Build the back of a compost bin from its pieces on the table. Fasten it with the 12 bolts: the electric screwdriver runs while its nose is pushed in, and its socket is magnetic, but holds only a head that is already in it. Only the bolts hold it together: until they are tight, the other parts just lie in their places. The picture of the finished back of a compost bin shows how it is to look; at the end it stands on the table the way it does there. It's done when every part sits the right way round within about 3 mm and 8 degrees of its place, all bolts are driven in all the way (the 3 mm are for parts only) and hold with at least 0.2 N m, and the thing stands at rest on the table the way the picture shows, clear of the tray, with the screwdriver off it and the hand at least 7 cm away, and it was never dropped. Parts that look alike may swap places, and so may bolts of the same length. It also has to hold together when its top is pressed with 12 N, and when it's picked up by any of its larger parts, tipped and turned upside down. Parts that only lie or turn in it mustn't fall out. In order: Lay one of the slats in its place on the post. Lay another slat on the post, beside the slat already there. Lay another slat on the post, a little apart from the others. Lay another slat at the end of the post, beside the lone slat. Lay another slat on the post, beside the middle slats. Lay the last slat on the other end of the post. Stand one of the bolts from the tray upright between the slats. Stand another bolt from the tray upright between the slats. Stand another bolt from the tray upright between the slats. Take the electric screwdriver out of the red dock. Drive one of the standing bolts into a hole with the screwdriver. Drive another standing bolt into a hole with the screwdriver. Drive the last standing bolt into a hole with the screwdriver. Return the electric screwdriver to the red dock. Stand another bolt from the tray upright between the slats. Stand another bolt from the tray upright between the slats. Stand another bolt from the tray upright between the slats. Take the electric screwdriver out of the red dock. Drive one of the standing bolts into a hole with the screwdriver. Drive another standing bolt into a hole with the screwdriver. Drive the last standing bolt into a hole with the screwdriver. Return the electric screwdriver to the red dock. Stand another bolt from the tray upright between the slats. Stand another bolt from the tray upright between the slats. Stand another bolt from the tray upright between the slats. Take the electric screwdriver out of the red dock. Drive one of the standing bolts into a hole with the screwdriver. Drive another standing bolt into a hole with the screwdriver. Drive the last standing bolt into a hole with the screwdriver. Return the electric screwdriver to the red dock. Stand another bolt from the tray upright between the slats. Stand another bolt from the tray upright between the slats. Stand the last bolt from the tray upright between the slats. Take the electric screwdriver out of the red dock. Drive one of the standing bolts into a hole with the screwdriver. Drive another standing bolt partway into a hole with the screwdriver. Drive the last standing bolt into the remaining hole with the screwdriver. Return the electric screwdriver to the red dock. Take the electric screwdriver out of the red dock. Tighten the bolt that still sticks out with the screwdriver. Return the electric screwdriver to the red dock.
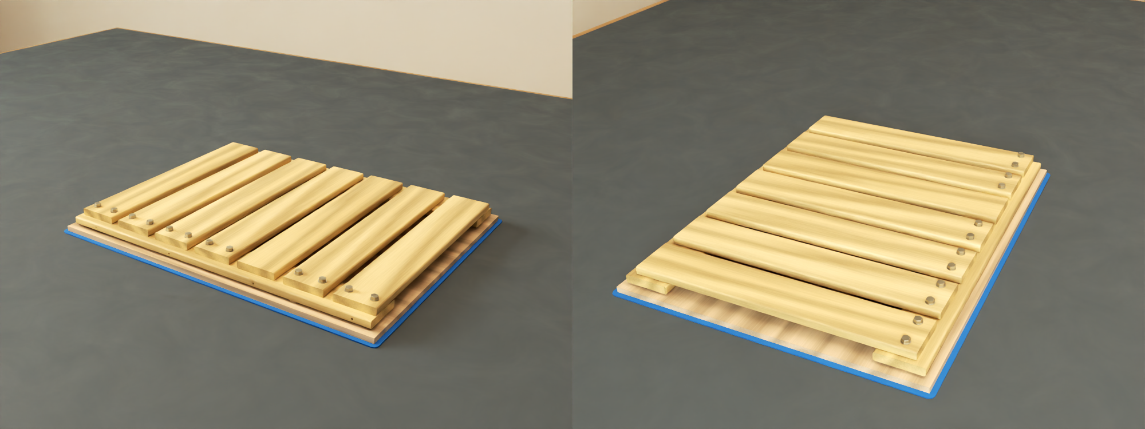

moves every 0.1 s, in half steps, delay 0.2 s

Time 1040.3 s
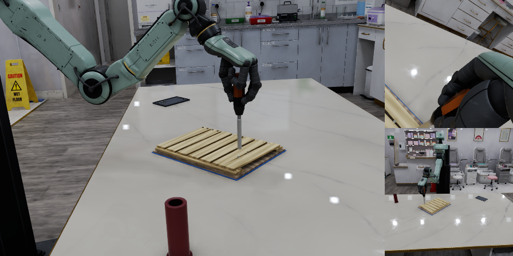C519 R526562499501600502587500451019t521536648i531572650m507575649r487552568e429555524

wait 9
Rt502539484
hold
hold
hold
Rt502539483
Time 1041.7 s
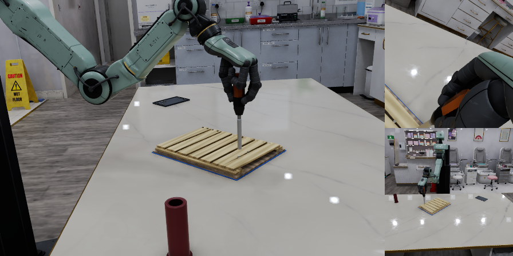C519 R526562499501600502587500451019t520536648i531571650m507575649r487552568e429555524

hold
hold
hold
R500500503
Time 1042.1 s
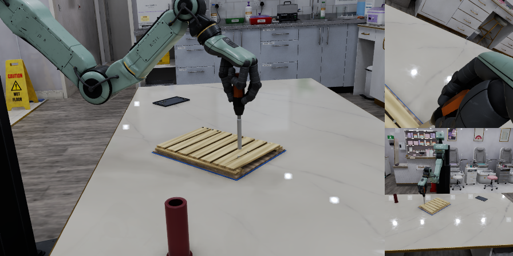C519 R526562499501600502587500451019t519536648i531571650m507576649r487552568e429555524

R498510511
R498518517
R499520516
R500518513
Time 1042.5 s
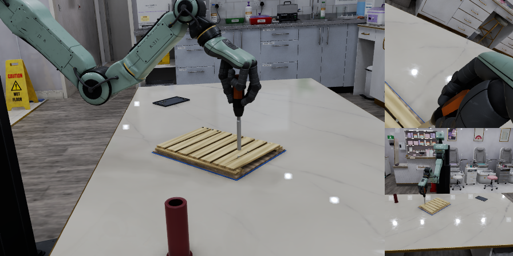C519 R526565501500600502587500452019t519536648i531571650m507576649r487552568e428557525

R499514506
R498508501t504539483
R500502500
hold
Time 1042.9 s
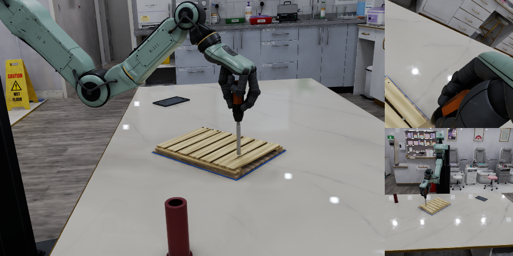C519 R526568503500600502587500451019t519536648i531571650m507576649r487552568e426558526

hold
hold
hold
hold
R500498500
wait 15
Rt505539483i496482493
hold
hold
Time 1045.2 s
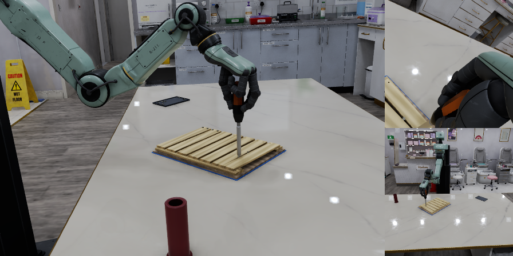C519 R526568503501600502587500451019t519536648i531571650m507576649r487552568e426558526

hold
hold
Rt503539483
hold
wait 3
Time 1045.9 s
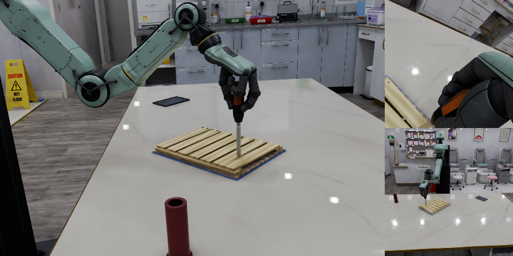C519 R526568503501600502587500451019t520536648i531571650m507575649r487552568e426558526

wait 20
Rt502539483
hold
hold
hold
hold
hold
R499502498
R500506500e503512500
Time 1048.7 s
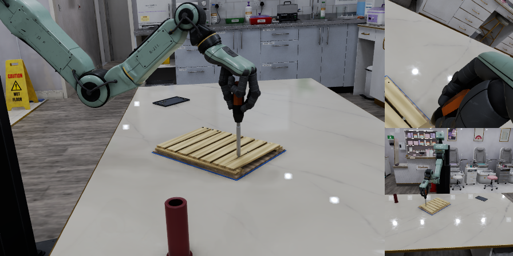C519 R526568503501600502587500451019t519536648i531571650m507576649r487552568e426558526

hold
R498500501m500479490
hold
hold
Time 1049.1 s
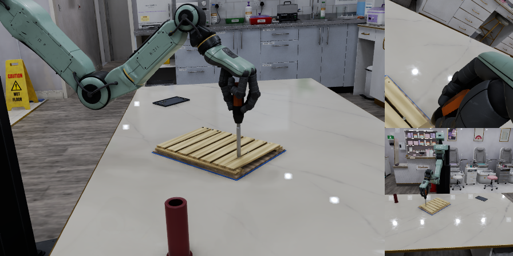C519 R526569503501600502587500451019t519536648i531571650m508576649r487552568e427560526

Rt504539483m498479490
hold
hold
hold
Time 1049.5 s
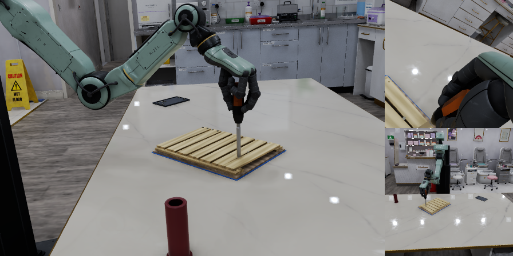C519 R526569503501600502587500451019t519536648i531571650m508576649r487552568e427560526

R500502500
R499504498
hold
R500506500
hold
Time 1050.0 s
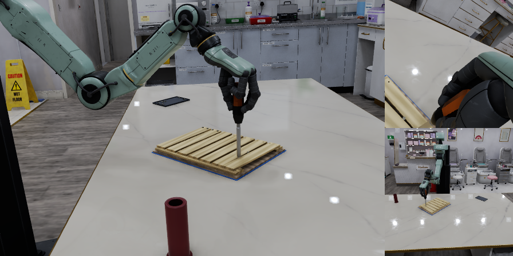C519 R526569503501600502587500452019t519536648i531571650m508576649r487552568e427560526

R500508500t505539484
hold
R500508500
R500508500t505539483
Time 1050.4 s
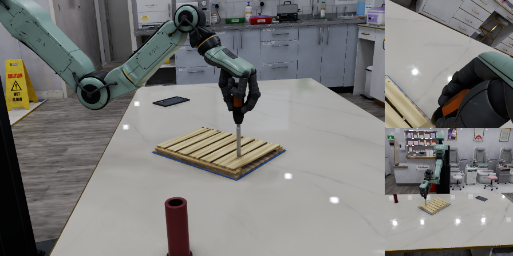C519 R526569503501600502587500452019t519536648i531571650m508576649r487552568e426560526

hold
R500508500
R500510500
Rt506539483
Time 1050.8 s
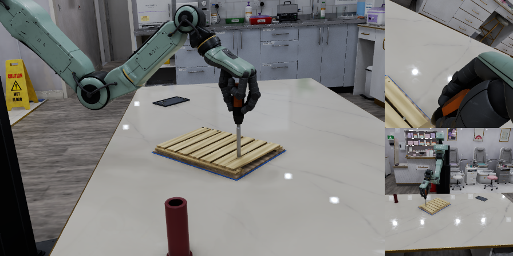C519 R526570503501600502587500452019t519536648i531571650m508576649r487552568e426560526

hold
hold
hold
R500502500
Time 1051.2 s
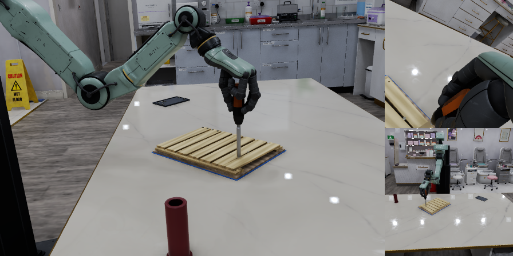C519 R526570503501600501587500452019t519536648i531571650m508576649r487552568e426560526

R501498502
R504496505
R506498508
R506492508i496481492
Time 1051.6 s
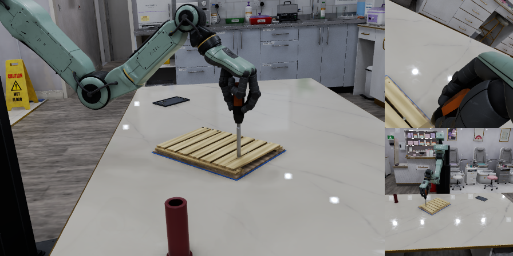C519 R527569503501600502587500452019t520536648i531571650m508576649r487552568e427559526

R503484508
R502476503
R502472499
R504472492
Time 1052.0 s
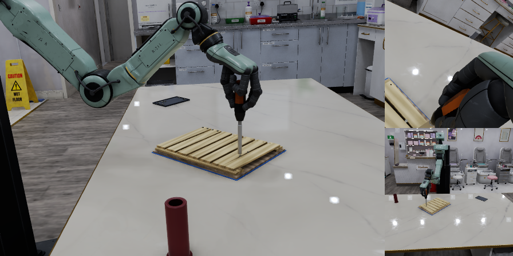C519 R528567504500600502587500452019t520536648i530572650m508576649r487552568e429558527

R506478485
R504488489
R502494496
hold
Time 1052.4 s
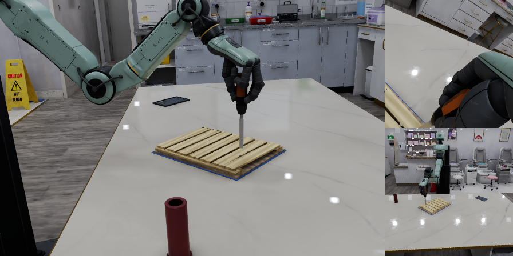C519 R529562502500600502587501452019t520536648i530572650m508576649r487552568e431555525

hold
hold
hold
hold
hold
Rt504539483
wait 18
R504504502
R511516504
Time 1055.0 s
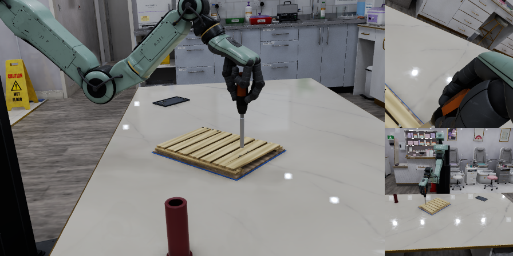C519 R529562502501600502587500451019t520536648i530572650m508576649r487552568e431555525

R512524506
R511524504
R507518502i498481493
R501512502
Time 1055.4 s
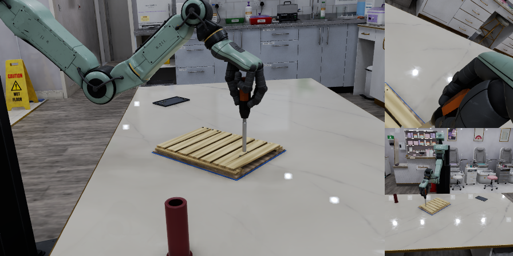C519 R531567503500600502587501452019t520536648i530572650m508576649r487552568e431556526

R498506501
R498502501
Ri496482492
hold
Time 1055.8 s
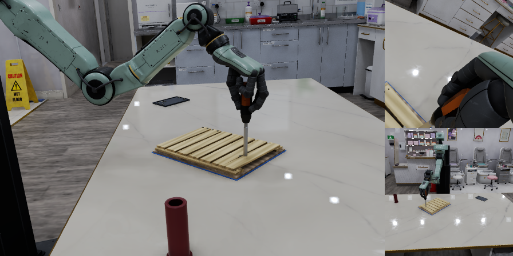C519 R531569503500600502587500451019t520536648i532571650m508576650r487552568e430557526

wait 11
R500498500
R500500500
hold
hold
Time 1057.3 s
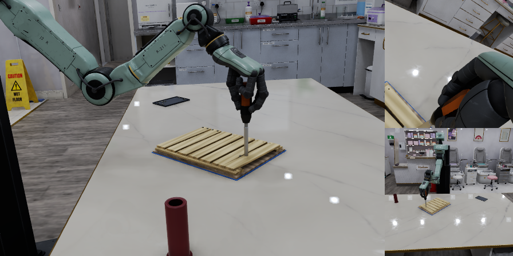C519 R531569503501600502587500451019t520536648i531571650m508576649r487552568e430557526

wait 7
R500500500
R500502500
hold
hold
hold
hold
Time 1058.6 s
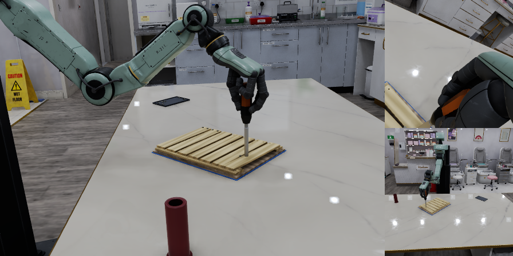C519 R531570503501600502587500451019t520536648i531571650m508576649r487552568e430557526

hold
hold
hold
hold
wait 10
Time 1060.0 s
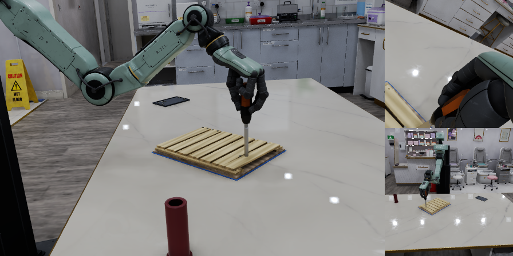C519 R531570503501600502587500451019t520536648i531571650m508576649r487552568e430557526

Rt505539484
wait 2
R497500500t505539483
R493500500
R491498502
R491498504
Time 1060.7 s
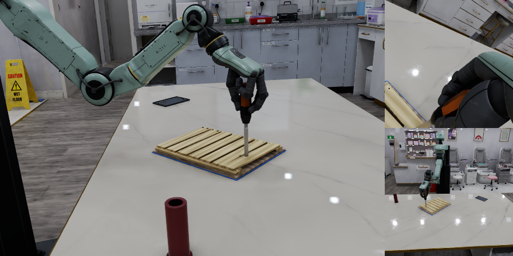C519 R531570503501600502587500452019t520536648i531571650m508576649r487552568e429557526

R491498504
R490496503
R490496500
R489498496
